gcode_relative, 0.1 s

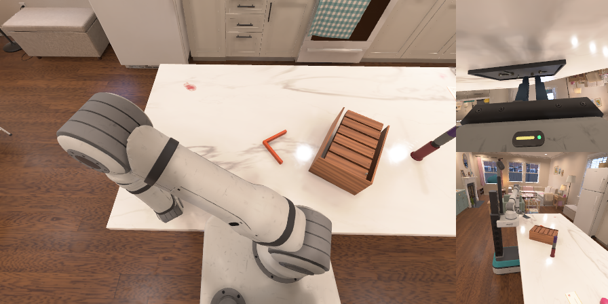R 334 411 24, 73 36 -58, -44 90 0, 12. Base. Head 0 58. Camera -7 150 759, 53 0 -85, 0 -100 0

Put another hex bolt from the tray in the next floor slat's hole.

G91 G1 X0.6 Y-1.4 Z-0.2
